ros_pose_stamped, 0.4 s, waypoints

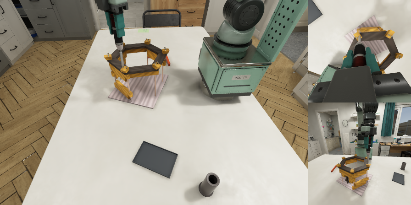R 488 67 356, 0 0 -100, 70 -71 0, 30. Camera 395 648 584, -4 -70 -72, -100 7 -1
pose: {position: {x: 0.4884, y: 0.0668, z: 0.3562}, orientation: {x: -0.925, y: -0.380, z: -0.001, w: 0.002}}
gripper: {position: 0.0298}

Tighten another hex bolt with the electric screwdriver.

pose: {position: {x: 0.4881, y: 0.0667, z: 0.3512}, orientation: {x: -0.925, y: -0.380, z: -0.001, w: 0.002}}
gripper: {position: 0.0000}
